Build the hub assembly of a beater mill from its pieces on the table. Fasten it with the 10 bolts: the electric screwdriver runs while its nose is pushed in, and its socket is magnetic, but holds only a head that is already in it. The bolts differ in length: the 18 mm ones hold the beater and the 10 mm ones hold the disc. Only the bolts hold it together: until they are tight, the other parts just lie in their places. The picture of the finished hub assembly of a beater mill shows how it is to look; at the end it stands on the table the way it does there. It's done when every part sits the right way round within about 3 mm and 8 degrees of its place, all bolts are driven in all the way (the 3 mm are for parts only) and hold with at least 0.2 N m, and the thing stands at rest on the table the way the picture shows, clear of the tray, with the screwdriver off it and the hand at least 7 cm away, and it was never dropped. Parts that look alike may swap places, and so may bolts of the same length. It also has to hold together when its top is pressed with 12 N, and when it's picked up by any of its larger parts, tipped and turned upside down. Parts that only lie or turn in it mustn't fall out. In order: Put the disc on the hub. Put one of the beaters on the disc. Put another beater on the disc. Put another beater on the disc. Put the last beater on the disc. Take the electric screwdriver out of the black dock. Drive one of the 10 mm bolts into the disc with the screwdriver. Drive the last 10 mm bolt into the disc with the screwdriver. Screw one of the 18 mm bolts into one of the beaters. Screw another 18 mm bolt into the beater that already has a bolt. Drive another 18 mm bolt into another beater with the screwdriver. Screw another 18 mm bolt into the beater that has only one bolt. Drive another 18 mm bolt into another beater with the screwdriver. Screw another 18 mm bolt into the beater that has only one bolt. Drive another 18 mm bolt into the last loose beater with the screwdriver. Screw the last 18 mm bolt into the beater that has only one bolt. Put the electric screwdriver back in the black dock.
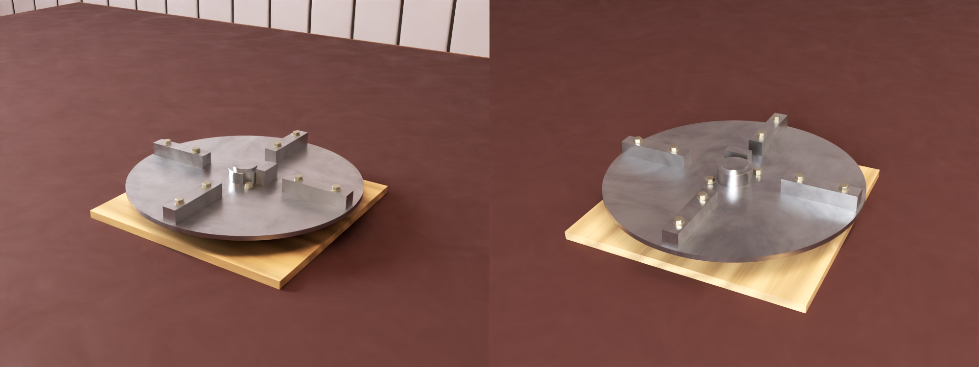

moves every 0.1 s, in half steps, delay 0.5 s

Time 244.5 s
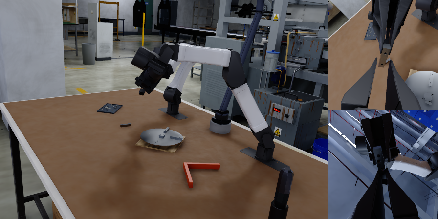C519 R491567560511476404582558495010 L491566560470548582578562492021

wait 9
L497504505498498499500
L501490507501496503500
L500488509
L502488510501496503500
hold
L504490505500498504500
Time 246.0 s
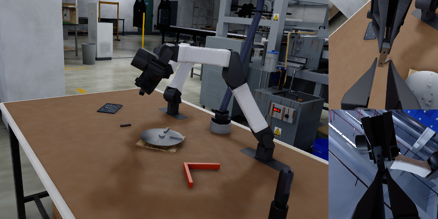C519 R491567560511476404582558495010 L491567560470548582578562492021

hold
L503492504
hold
L504492502499500502479
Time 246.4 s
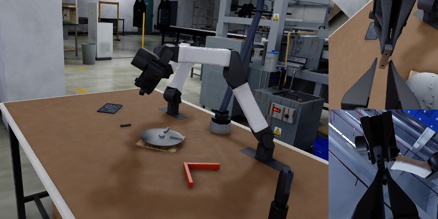C519 R491567560511476404582558495010 L490567561469547582578562494021

hold
hold
hold
hold
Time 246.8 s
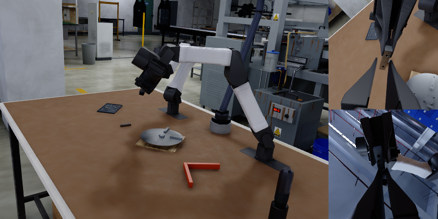C519 R491567560511476404582558495010 L490567561468547582578563494021

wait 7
R508498502
R508502502500496500500
R510504503500496500514
R510504503500496500510
R508504502
hold
R505504507
R500506516500500500500
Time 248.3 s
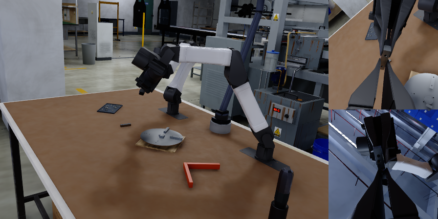C519 R491567560511475404581558495019 L490567561468547582578562494009

R495508527
R491508538
R491512547500502500500
R495514552
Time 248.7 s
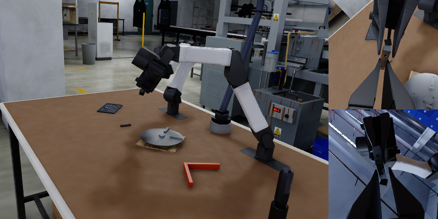C519 R491567560511476404582558495020 L490567561468547582578562494009

R495514547
R499510531
hold
R503504506
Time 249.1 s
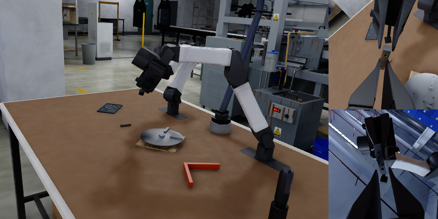C519 R489569565510476404581558494020 L490567561468547582578562494009

hold
hold
hold
hold
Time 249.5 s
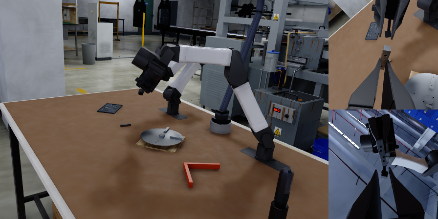C519 R489570571510476403582557494020 L490567561468547582578562494009

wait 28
R496504500502500496500 L501500503497498501500
R478508490507504483500 L498524499488496496500
R456514476513510466500 L497556496478492490500
R428520466523518449500 L495590493465488486500
R409530458529524436500 L496614486451484481500
R406544455536526428500 L499624477442482481500
R413560458539528428500 L504624466438484480500
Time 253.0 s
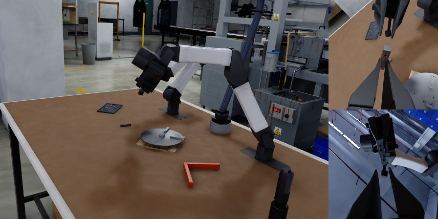C519 R488571571509477403583555494020 L490568561468549581578562494009

R424572464542532430500 L512626456434486479500
R435580472546534431504 L520620450430488478500
R446586482548534435500 L530616439427490479500
R456590493552534437500 L538608429423494479500
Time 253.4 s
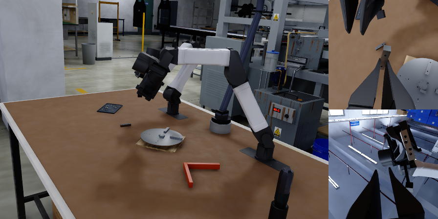C519 R474576564491492401596526490020 L489584559466570563584552487009

R465592502554534441497 L543596419421496478500
R474590511558534442500 L542580418424498482500
R483586523560534446500 L536568428435502486500
R492582532563534450500 L526558446451502490500
